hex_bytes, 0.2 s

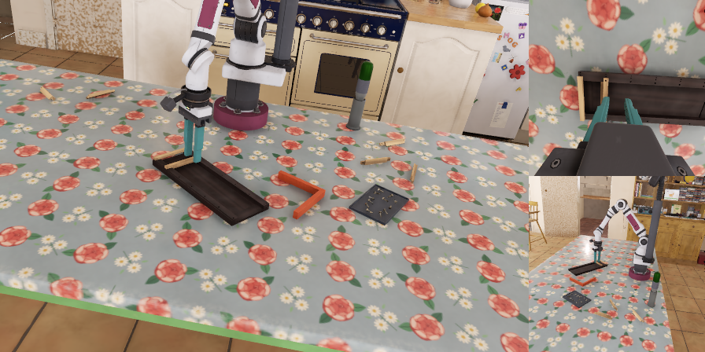R -108 593 1059, -1 100 0, 67 0 -74, 28. Camera 644, 6 51 86, 99 -12 0

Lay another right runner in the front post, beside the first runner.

8F79D07F580C7D5846A65
